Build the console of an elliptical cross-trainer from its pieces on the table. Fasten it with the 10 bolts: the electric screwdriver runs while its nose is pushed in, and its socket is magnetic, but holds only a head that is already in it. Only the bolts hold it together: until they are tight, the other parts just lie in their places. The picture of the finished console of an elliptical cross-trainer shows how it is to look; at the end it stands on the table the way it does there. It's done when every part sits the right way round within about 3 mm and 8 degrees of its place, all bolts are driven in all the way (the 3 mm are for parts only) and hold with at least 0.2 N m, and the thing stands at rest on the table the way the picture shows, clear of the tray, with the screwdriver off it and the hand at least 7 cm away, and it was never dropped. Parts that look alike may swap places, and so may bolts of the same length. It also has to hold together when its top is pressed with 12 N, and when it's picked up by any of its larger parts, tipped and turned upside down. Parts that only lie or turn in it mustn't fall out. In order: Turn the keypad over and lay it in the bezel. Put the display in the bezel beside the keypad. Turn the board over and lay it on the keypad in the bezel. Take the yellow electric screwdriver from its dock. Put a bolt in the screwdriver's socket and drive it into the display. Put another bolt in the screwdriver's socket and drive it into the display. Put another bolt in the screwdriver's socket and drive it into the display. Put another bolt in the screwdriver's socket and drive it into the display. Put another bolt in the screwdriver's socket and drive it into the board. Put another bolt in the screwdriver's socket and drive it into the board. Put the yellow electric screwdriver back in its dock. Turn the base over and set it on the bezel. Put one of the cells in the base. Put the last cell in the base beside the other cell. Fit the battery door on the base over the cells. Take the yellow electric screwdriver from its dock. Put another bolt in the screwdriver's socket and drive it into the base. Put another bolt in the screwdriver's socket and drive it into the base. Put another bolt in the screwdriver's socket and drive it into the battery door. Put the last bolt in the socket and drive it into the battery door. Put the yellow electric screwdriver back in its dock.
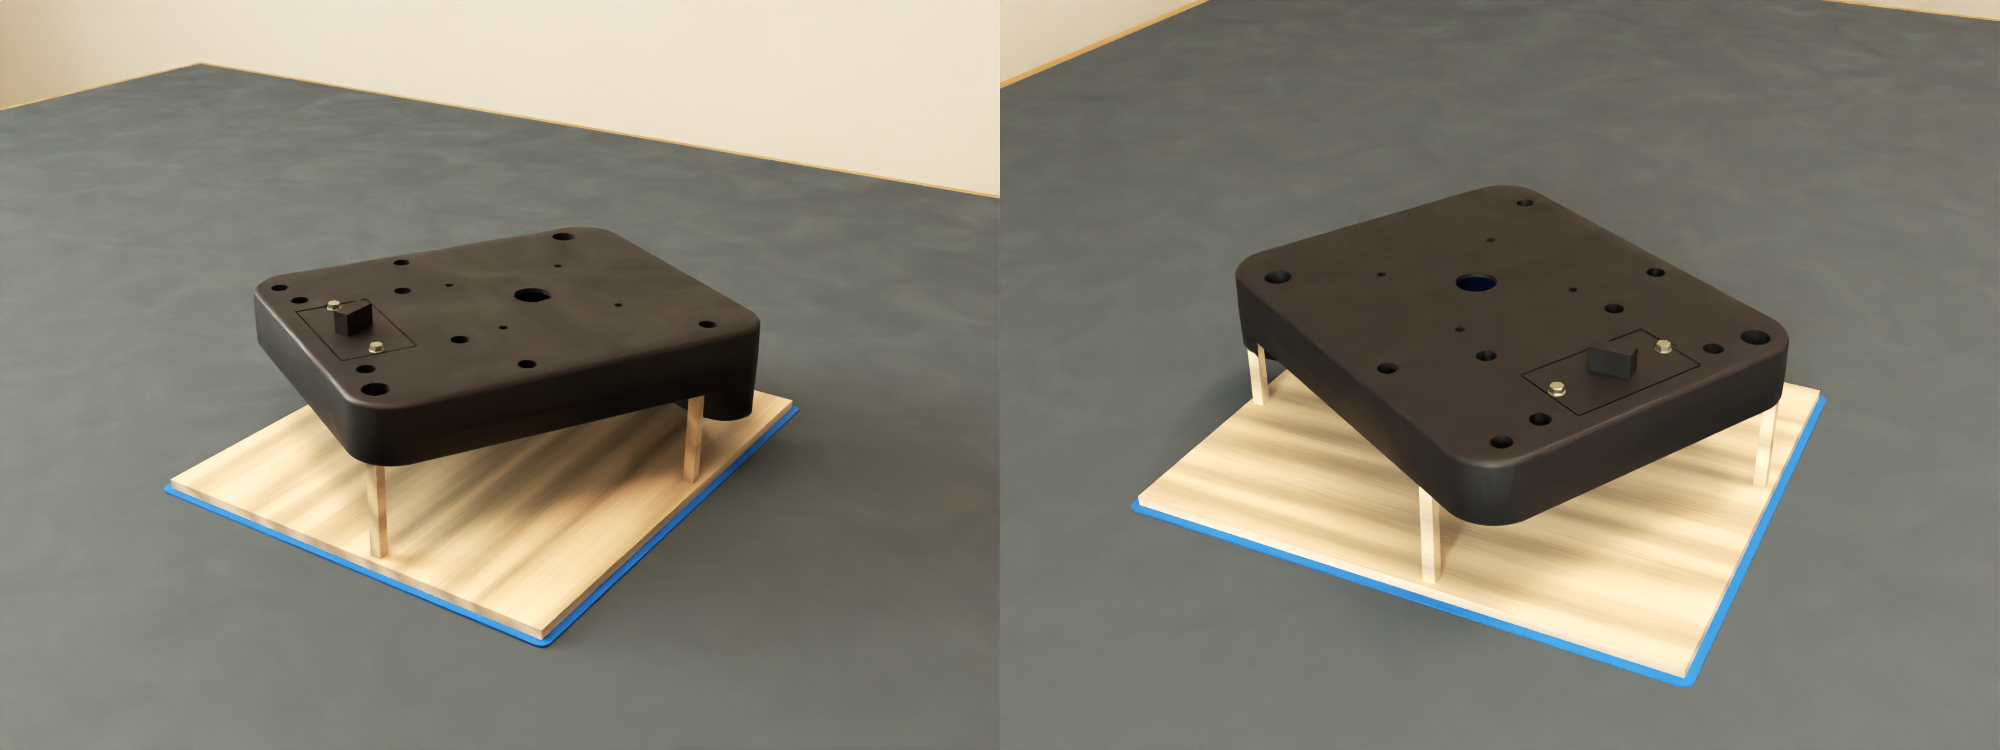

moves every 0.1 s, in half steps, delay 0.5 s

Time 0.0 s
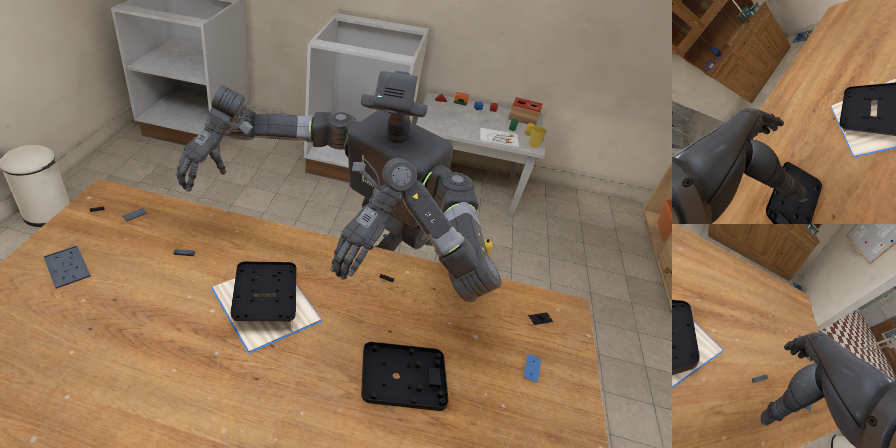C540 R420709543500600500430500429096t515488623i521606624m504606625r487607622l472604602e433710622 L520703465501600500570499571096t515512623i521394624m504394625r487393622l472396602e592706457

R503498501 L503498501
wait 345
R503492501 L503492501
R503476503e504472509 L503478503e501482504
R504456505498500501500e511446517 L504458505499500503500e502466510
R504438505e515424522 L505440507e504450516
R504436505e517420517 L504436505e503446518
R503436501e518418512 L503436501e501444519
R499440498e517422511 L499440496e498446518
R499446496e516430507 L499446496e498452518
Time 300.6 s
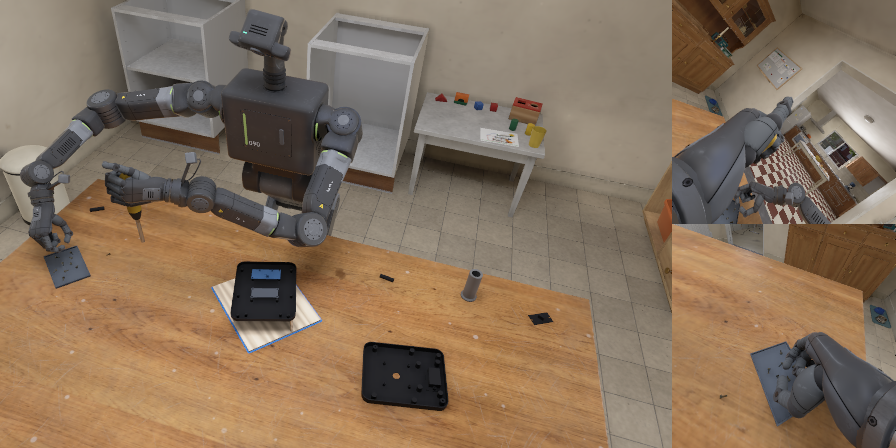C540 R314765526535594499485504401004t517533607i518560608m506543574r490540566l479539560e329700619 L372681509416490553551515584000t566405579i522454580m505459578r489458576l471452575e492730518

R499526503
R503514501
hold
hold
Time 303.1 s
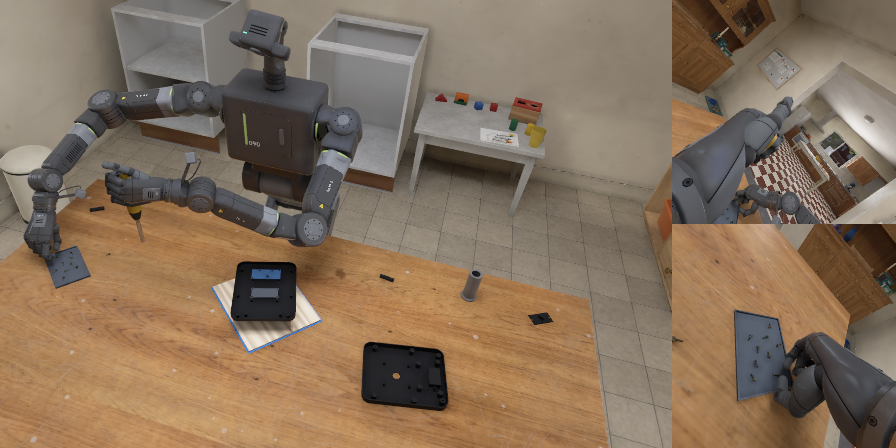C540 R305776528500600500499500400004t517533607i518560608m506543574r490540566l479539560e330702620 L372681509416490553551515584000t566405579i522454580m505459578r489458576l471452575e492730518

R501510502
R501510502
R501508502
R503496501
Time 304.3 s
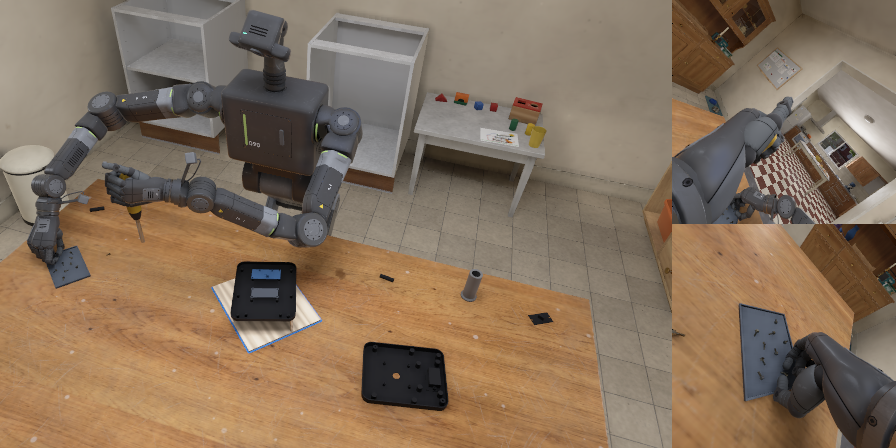C540 R305780528500600500499500400003t518534606i518560608m506543574r490540566l479539560e330703619 L372681509416490553551515584000t566405579i522454580m505459578r489458576l471452575e492730517

hold
Rt500502500i500497500
Rt500505500i500495500
R502492499i500494500
R502496499i501494500
Ri501495499
Rt500501500
Rt500503500
Rt500500499
Rt500502498i500496498m500500499r500500499l500500499
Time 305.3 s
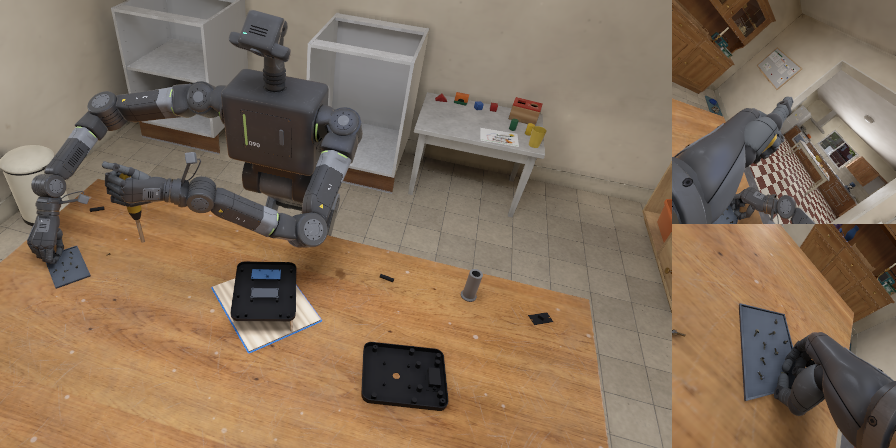C540 R305780528500600500499500400000t518538607i519555609m506543574r490540566l479539560e330703619 L372681509416490553551515584000t566405579i522454580m505459578r489458576l471452575e492730517

Rt501504497i501494496m500500497r500500497l500500497
R503494501t501505497
R503490501m500500497r500500497l501500497
R503488501m500500497r500500497
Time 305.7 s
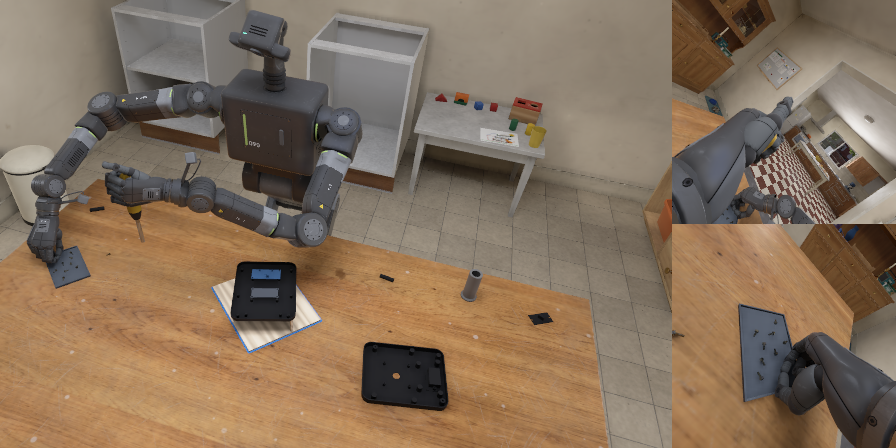C540 R305780528500600500499500400000t518539607i519552608m506543574r490540566l479539560e330703619 L372681509416490553551515584000t566405579i522454580m505459578r489458576l471452575e492730517

Rm500500497l500500498
Rm500500497r500500497l500500498
Rm500500497l500500498
Rm500500497r500500497l500501498
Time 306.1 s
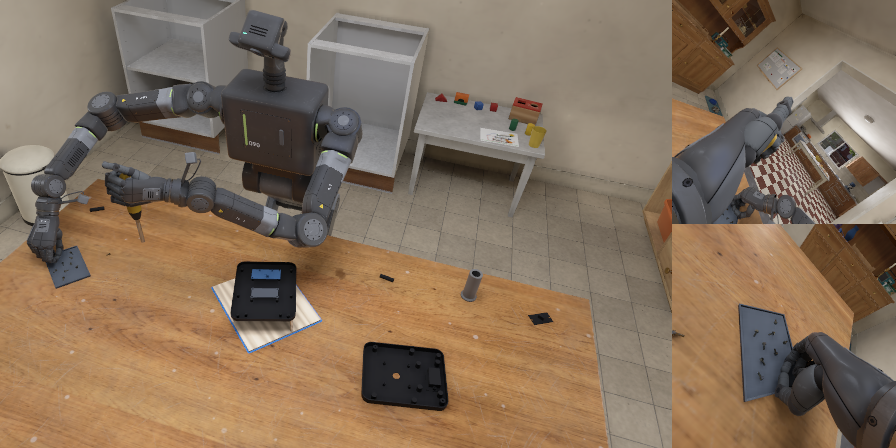C540 R305780528500600500499500400000t518539606i519551608m506544571r490540563l479539557e330703619 L372681509416490553551515584000t566405579i522454580m505459578r489458576l471452575e492730517

Rm500500497l500501498
Rm500500497r499501498l500501498
Rm500501498
Rl500501499
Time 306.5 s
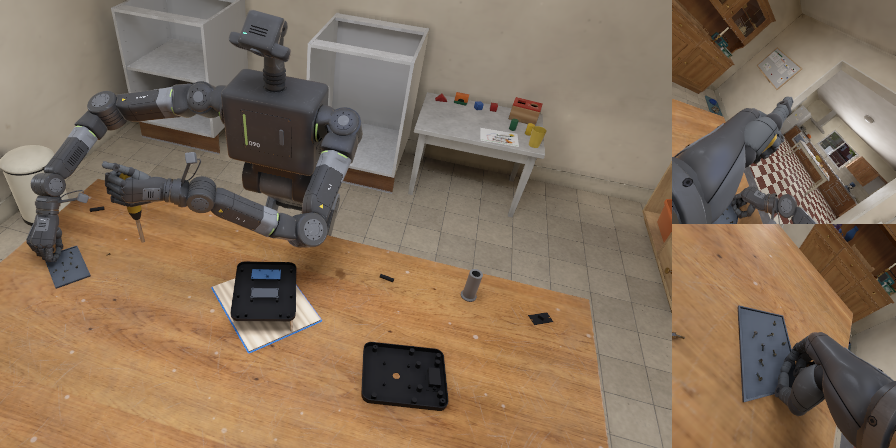C540 R305779528500600500499500400000t518539606i519551608m506544568r491540560l479540554e330703619 L372681509416490553551515584000t566405579i522454580m505459578r489458576l471452575e492730517

Rt501510495i502490494m500501501r500502500l500501500
Rt502517490i503485489l500500501
R503492501t503521486i505481485
R503482501m500500499r500501499l500500499
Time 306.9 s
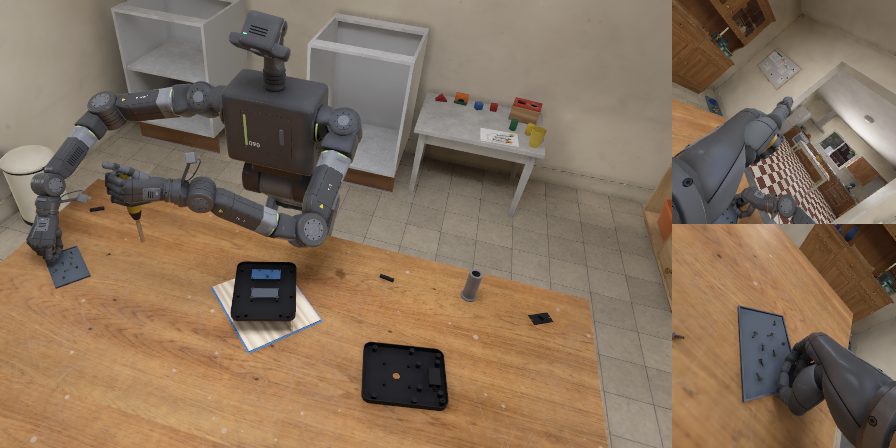C540 R305779528500600500499500400000t518539606i519551608m506544563r490541557l479541552e330703619 L372681509416490553551515584000t566405579i522454580m505459578r489458576l471452575e492730517

R505468497498498501500 L504494503
R510456493495494503500i505481484
R522454481488486504500
R538462468479476507500 L504494503
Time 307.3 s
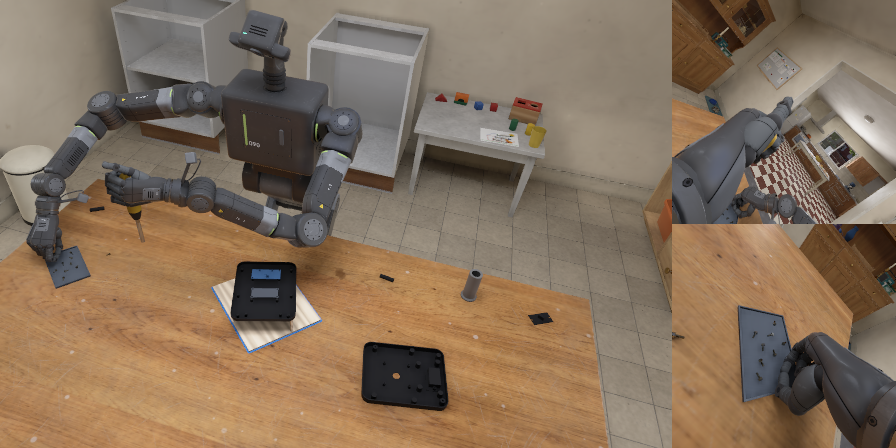C540 R305779528500600500499500400000t518539606i519551608m506545564r490543557l478541552e330703619 L372681509416490553551515584000t566405579i522454580m505459578r489458576l471452575e492730517

R551472459472466511500
R559476454468460513500 L503492501
R567478455464456513500
R571480459462454514500 L503492501
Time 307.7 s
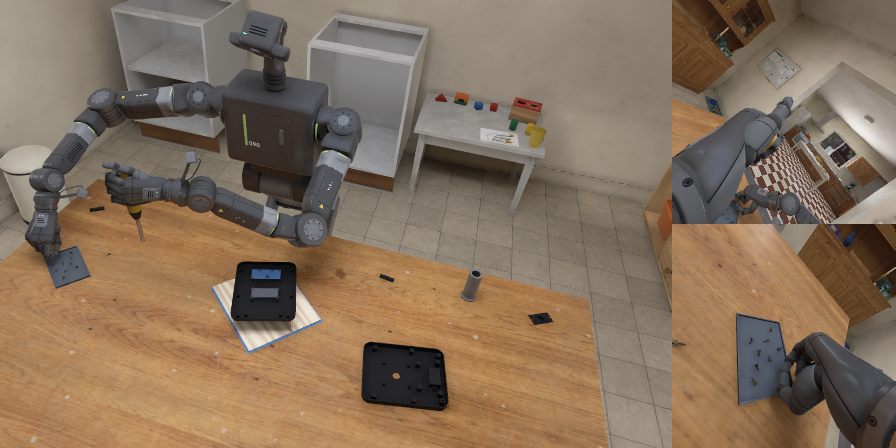C540 R307772526498600496503496400000t518539606i519551608m506545563r490543556l478542551e329700620 L372681509416490553551515584000t566405579i522454580m505459578r489458576l471452575e492730517

R569482467464454513500 L504494503
R570480469462454514500 L504492503
R570480474462454514500
R574480476462454514500e517550493 L504492503r500500496
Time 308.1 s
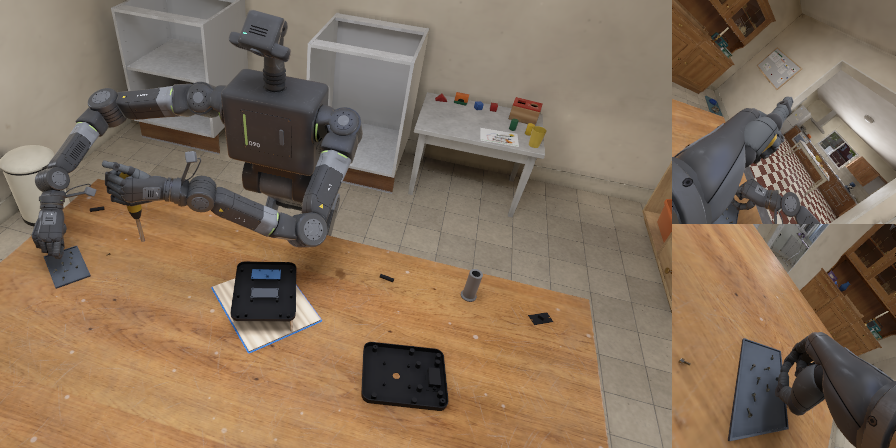C540 R317768517494597475529478407000t518539606i519551608m506545563r490543556l478542551e330703621 L372681509416490553551515584000t566405579i522454580m505459578r489458576l471452575e492730517

R573480479464454513500 L504492503
R571478484464456513500 L504490503
R572480491464456513500
R574480494462454514500 L504492503
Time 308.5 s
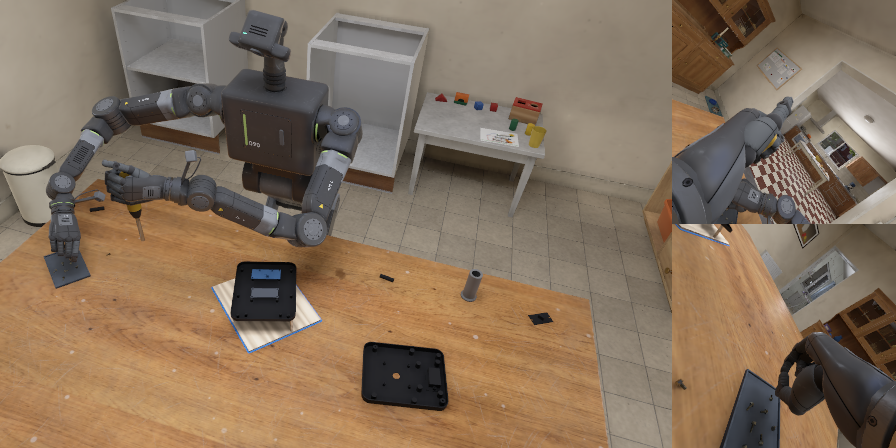C540 R330764509497587451557461428000t518539606i519551608m506545563r490543556l478542551e332711621 L372680509416490553551515584000t566405579i522454580m505459578r489458576l471452575e492730517

R577480495462454514500e521542475 L504492503
R576480498462454514500 L505494502
R577478499464454513500
R577480499464454513500 L504500503
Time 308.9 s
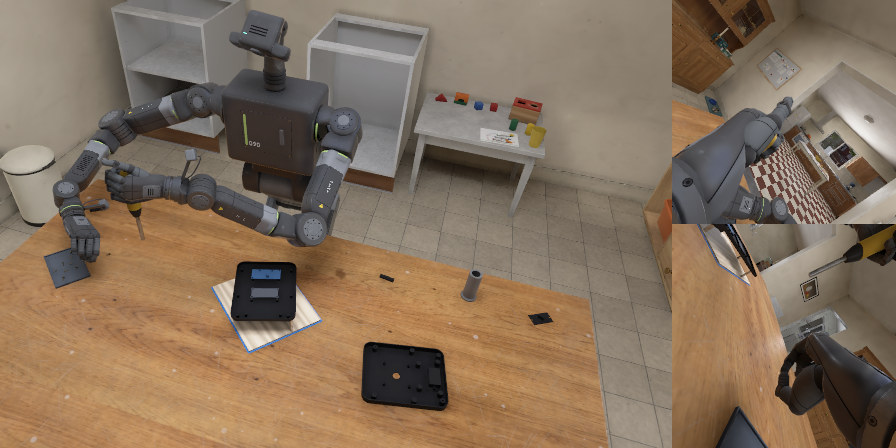C540 R344760505508573432578453459000t518539606i519551608m506545563r490543556l478542551e336720619 L373679509416490553551515585000t566405579i521454580m505459578r489459576l471452575e491730517

R577478499464454513500 L502500504
R577480504464454513500 L502500504
R578482510464454513500e525534462 L504500503
R580484514464456513500 L504502503
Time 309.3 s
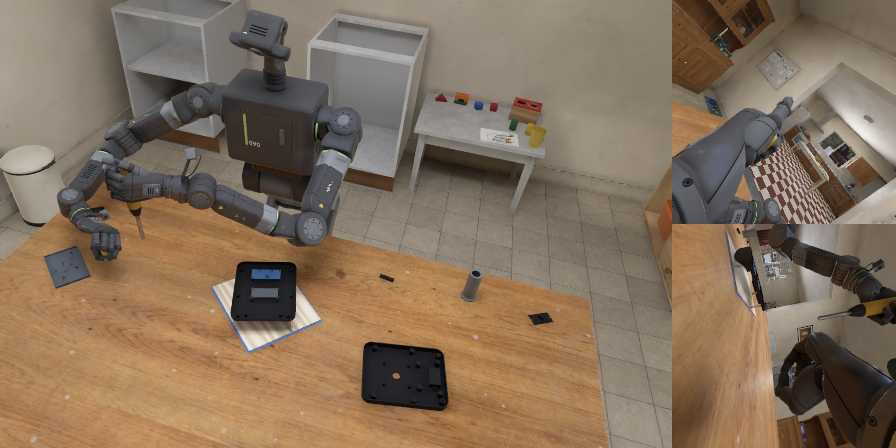C540 R359756504525556421589455497000t518539606i519551608m506545563r490543556l478542551e340728614 L373679509416490553551515584000t566405579i521454580m505459578r489459576l471452575e492729517

R580482518464456513500 L503502501500500500500
R583480523464454513500
R584480530464454513500 L504500503
R584480530468458513500
